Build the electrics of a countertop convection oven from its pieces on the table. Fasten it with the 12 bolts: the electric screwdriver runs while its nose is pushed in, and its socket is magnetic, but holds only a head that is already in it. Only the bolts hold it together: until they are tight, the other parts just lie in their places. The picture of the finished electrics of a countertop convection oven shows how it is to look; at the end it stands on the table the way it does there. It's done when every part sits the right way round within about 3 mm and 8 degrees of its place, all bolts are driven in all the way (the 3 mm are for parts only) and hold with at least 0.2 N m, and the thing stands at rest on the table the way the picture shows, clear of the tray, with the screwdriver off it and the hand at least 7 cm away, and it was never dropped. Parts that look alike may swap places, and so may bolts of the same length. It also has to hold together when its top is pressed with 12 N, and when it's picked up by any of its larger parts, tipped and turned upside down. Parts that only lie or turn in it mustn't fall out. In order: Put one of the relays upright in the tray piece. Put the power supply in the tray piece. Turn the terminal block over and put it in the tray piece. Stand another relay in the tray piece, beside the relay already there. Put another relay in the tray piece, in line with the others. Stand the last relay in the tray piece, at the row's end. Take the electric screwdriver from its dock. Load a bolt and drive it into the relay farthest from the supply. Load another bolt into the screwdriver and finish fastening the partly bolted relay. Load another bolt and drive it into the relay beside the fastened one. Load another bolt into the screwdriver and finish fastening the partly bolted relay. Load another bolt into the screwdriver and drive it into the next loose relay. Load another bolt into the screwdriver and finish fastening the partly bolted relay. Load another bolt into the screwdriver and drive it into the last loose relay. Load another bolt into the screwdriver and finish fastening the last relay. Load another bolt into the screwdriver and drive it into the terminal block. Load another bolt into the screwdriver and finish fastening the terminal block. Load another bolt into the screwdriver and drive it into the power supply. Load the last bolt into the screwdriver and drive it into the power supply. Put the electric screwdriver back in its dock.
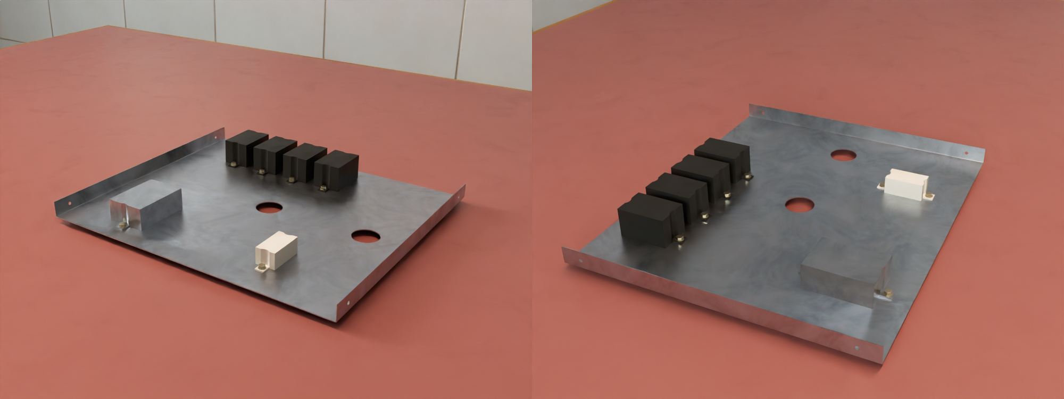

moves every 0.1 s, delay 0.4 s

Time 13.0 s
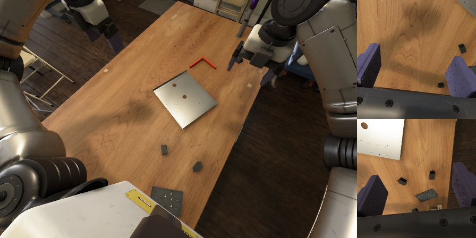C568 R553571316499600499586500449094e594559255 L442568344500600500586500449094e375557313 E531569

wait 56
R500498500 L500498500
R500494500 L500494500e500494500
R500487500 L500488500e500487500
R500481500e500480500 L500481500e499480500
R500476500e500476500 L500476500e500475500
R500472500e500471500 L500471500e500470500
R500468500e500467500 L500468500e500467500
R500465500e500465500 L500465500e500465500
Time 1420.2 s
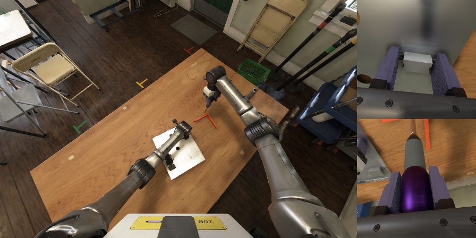C569 R550662343511597478588501548036e584618281 L508719302500600499588500548048e457653242 E500569

hold
hold
hold
hold
hold
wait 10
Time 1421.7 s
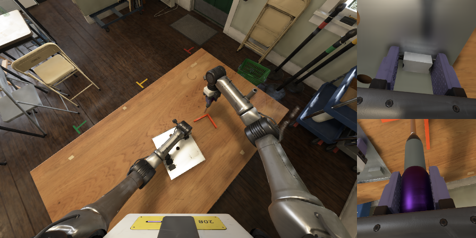C569 R550662343511597478588501548036e584618281 L508719302500600499588500548048e457653242 E500569

hold
hold
hold
hold
hold
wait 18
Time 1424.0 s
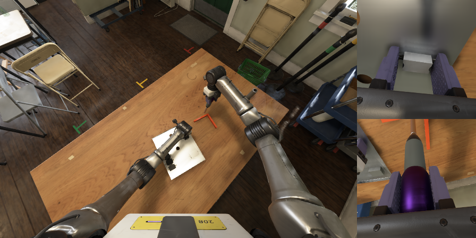C569 R550662343511597478588501548036e584618281 L508719302500600499588500548048e457653242 E500569

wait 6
L499497501
L499494501
L499488500
L499482500500501500500
L500478501501505499500
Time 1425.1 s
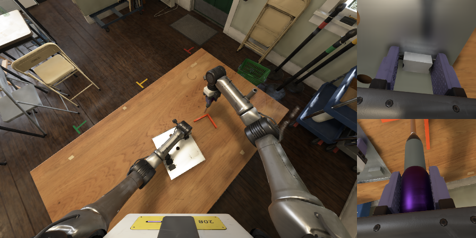C569 R550662343511597478588501548036e584618281 L508719302500600499588500548048e457653242 E500569

L501478502503510498522
L502481503505517497500
L503485503506523497500
L503488504508527497500
L503490503509529497500
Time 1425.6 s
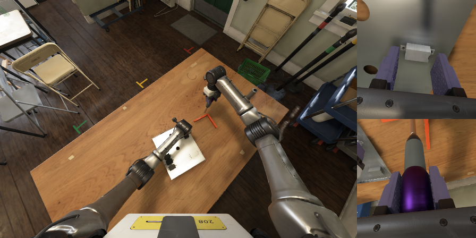C569 R550662343511597478588501548036e584618281 L508711302501600501590499543048e453654241 E500569

L503490503509530498500
L503489503510530498500
L503488504511529499500e478496510
L503489503511529500500
L502490503511526501500
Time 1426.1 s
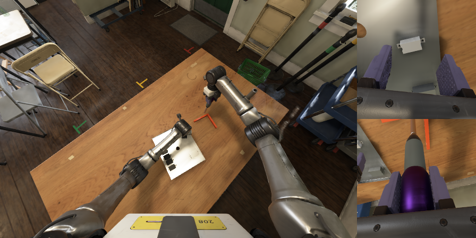C569 R550662343511597478588501548036e584618281 L509704303509599512600491499070e444654243 E500569

L502491503510522500500
L502493502507516500500
L502495502504511501500
hold
L501500501501501500500
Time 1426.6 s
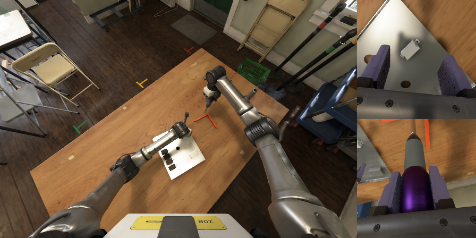C569 R550662343511597478588501548036e584618281 L510698305518595524586496450070e435652247 E500569

L500500500
hold
hold
hold
hold
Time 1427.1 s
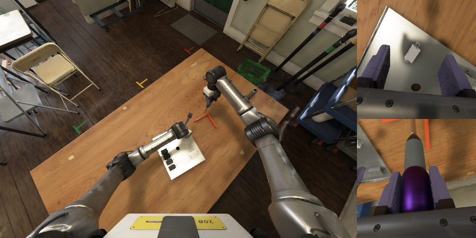C569 R550662343511597478588501548036e584618281 L511696306521594527579500438070e433651248 E500569

hold
hold
hold
hold
hold
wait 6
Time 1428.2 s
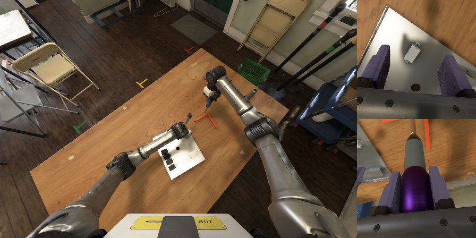C569 R550662343511597478588501548036e584618281 L511696305521594527579500438070e433651248 E500569

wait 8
B496504500
B489511500
B480521500
B472530501
B465538501
B459543501
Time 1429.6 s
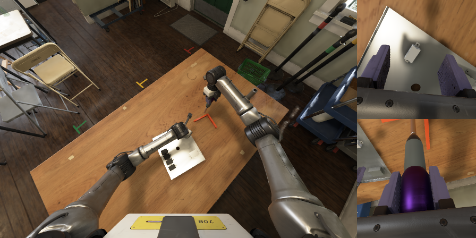C569 R549662342511597478588501548036e582618279 L511696305521594527579500438070e431651247 E500569

B455547501
B454549501
B455548501
B457545500
B462541500
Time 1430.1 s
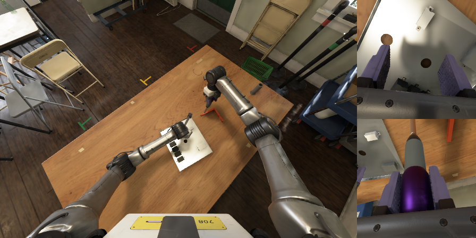C569 R544662337510597478588501547036e575618272 L505696300521594527578500438070e424651241 E500569

B468535500
B475526501
B484517501
B493507500
hold
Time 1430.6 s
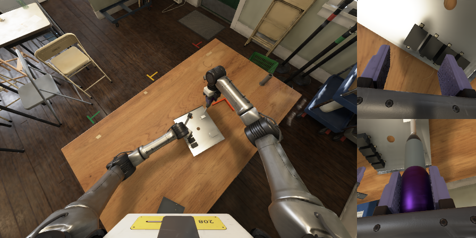C569 R548661338511597478588501548036e583617277 L509695300521594527579500439070e432650243 E500569

hold
hold
hold
hold
hold
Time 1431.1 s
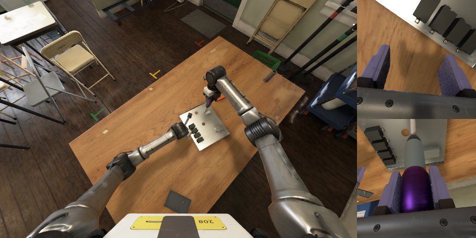C569 R552661342511597478588501548036e586618279 L513696304521594527579500438070e435650247 E500569

hold
hold
hold
hold
hold
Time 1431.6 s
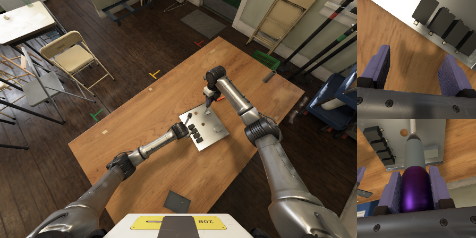C569 R551661341511597478588501548036e585618279 L512696304521594527579500439070e434650247 E500569

hold
hold
hold
hold
hold
R500499500
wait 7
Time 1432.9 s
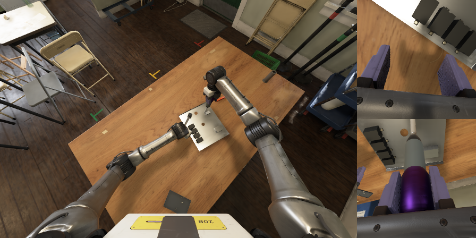C569 R551662341511597478588501548036e585618279 L512696304521594527579500439070e434650247 E500569

hold
hold
hold
hold
hold
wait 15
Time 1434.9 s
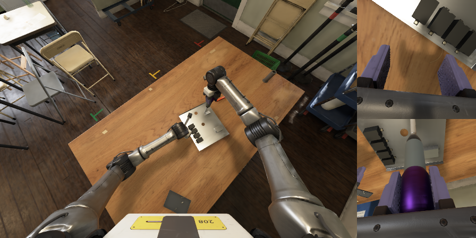C569 R551662341511597478588501548036e585618279 L512696304521594527579500439070e434650247 E500569

hold
hold
hold
hold
hold
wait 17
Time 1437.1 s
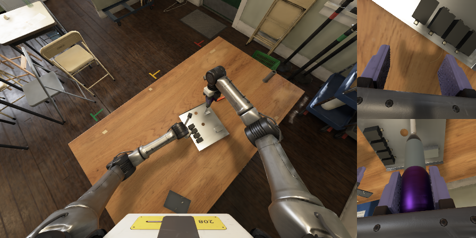C569 R551662341511597478588501548036e585618279 L512696304521594527579500439070e434650247 E500569

hold
hold
hold
hold
hold
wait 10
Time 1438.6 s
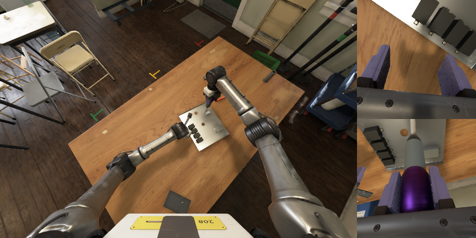C569 R551662341511597478588501548036e585618279 L512696304521594527579500439070e434650247 E500569

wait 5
R501500501
R502502501
R504504502
R506506502
R507508502
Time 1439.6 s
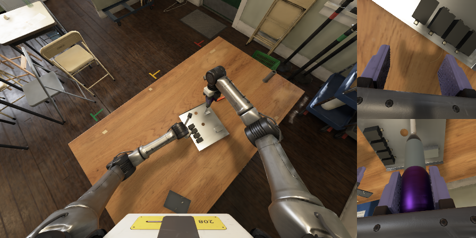C569 R551662341511597478588501548036e585618279 L512696304521594527579500439070e434650247 E500569

R506510502
R505512502
R503512502 L500500500
R502510501
R500508501
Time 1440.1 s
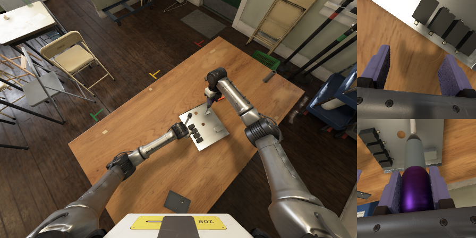C569 R554666342511597478588501548036e586619279 L512696304521594527579500439070e434651247 E500569

R500505501
R500502502
hold
hold
hold
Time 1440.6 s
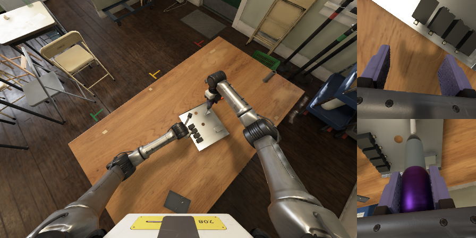C569 R555671342510597478588501548036e584620278 L512696304521594527579500439070e434651247 E500569

hold
hold
hold
R500499500
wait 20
R501499501
R501500501
R501500501
hold
R501499501
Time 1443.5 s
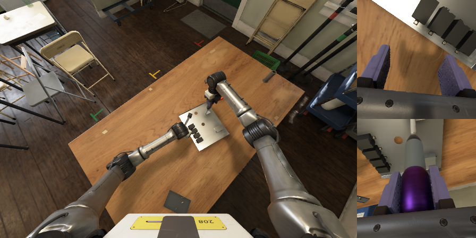C569 R555671343511597478588501548036e584620278 L512696304521594527579500439070e434651247 E500569

R501500501
hold
R500500500
R500500500
R500501500
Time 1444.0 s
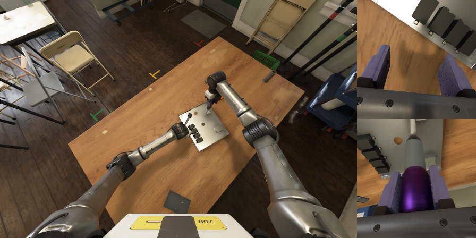C569 R555672343510597478588502548036e584620278 L512696304521594527579500439070e434651247 E500569

R500501501
hold
R499500501
R500500500
hold
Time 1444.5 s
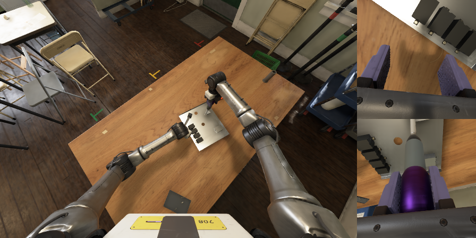C569 R555673343510597478588502547036e584620278 L512696304521594527579500439070e434651247 E500569

hold
hold
hold
hold
hold
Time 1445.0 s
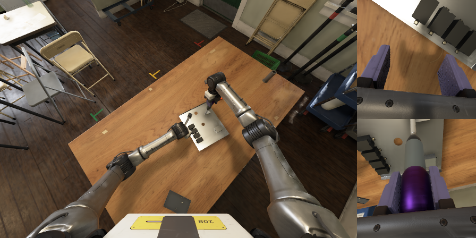C569 R555673343510597478588501547036e584620278 L512696304521594527579500439070e434651247 E500569

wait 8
R500500500
R500501500
R500502500
hold
R500503500
hold
hold
hold
hold
hold
hold
